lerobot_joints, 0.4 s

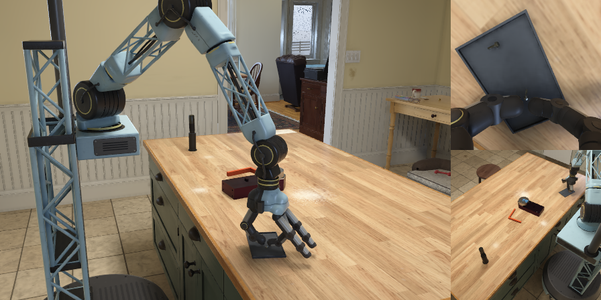R joints 56 49 5 102 -7 29 -3, 466 -531 779, 0 0 -100, 72 -70 0, 5, tips 0 -15 158, 30 125 157, 0 13 160, -30 125 157. Torso joints 506. Camera -14 -1526 1362, 32 91 -26, 94 -33 0
{"j1.pos": 56.1, "j2.pos": 49.5, "j3.pos": 4.7, "j4.pos": 101.6, "j5.pos": -7.0, "j6.pos": 29.3, "j7.pos": -2.7, "grip.pos": 3, "thumb_x.pos": 0.0, "thumb_y.pos": -15.2, "thumb_z.pos": 158.0, "index_x.pos": 30.3, "index_y.pos": 124.6, "index_z.pos": 157.1, "middle_x.pos": 0.0, "middle_y.pos": 12.8, "middle_z.pos": 159.8, "ring_x.pos": -30.3, "ring_y.pos": 125.0, "ring_z.pos": 156.8, "t1.pos": 505.7}

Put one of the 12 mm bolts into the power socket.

{"j1.pos": 56.1, "j2.pos": 50.5, "j3.pos": 4.7, "j4.pos": 101.2, "j5.pos": -7.3, "j6.pos": 28.6, "j7.pos": -3.2, "grip.pos": 3, "thumb_x.pos": 0.0, "thumb_y.pos": -15.4, "thumb_z.pos": 157.4, "index_x.pos": 30.3, "index_y.pos": 124.4, "index_z.pos": 157.5, "middle_x.pos": 0.0, "middle_y.pos": 13.1, "middle_z.pos": 159.9, "ring_x.pos": -30.3, "ring_y.pos": 124.2, "ring_z.pos": 157.2, "t1.pos": 505.7}
